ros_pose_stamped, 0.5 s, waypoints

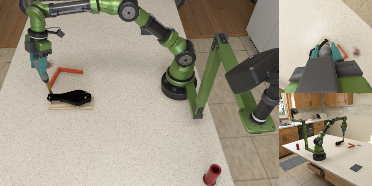R 591 46 223, 24 25 -94, 74 -67 1, 39. Camera 249 765 891, -5 -64 -77, -100 8 0
pose: {position: {x: 0.5908, y: 0.0460, z: 0.2229}, orientation: {x: -0.900, y: -0.399, z: -0.160, w: 0.066}}
gripper: {position: 0.0385}

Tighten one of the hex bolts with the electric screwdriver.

pose: {position: {x: 0.5908, y: 0.0460, z: 0.2156}, orientation: {x: -0.901, y: -0.398, z: -0.159, w: 0.067}}
gripper: {position: 0.0286}
